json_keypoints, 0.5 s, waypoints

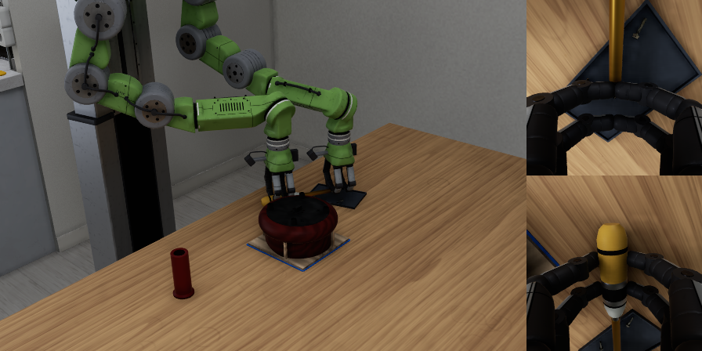R 395 55 32, 1 -1 -100, -74 67 -1, 22, tips 19 -20 145, 18 18 145, -18 19 144, -18 -20 145. L 508 182 23, 0 0 -100, -75 67 0, 0, tips 18 7 130, 18 -7 130, -18 -6 129, -18 6 129. Base. Camera 1258 -1321 883, -50 75 -43, 84 54 -4
{"right": {"points": [394.0, 56.5, 152.3, 410.4, 41.2, 32.6, 378.9, 69.6, 32.1], "thumb": [18.5, -20.0, 144.9], "index": [18.4, 18.4, 144.6], "middle": [-18.4, 18.9, 144.4], "ring": [-18.4, -19.5, 145.1]}, "left": {"points": [508.1, 182.5, 142.8, 500.8, 189.1, 22.8, 515.7, 175.8, 22.8], "thumb": [18.4, 6.5, 129.9], "index": [18.4, -6.5, 129.9], "middle": [-18.4, -5.8, 129.0], "ring": [-18.4, 6.0, 128.9]}, "base": [0.0, 0.0, 0.000]}

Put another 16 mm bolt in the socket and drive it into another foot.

{"right": {"points": [395.5, 58.2, 154.5, 406.9, 48.5, 34.6, 386.4, 67.0, 34.3], "thumb": [18.4, 7.0, 131.3], "index": [18.4, -19.3, 122.9], "middle": [-18.4, -18.8, 122.8], "ring": [-18.4, 20.5, 121.4]}, "left": {"points": [507.5, 182.1, 142.1, 499.7, 188.5, 22.1, 514.8, 175.1, 22.1], "thumb": [18.4, 5.5, 129.8], "index": [18.4, -5.5, 129.9], "middle": [-18.4, -4.8, 129.0], "ring": [-18.4, 5.0, 128.9]}}
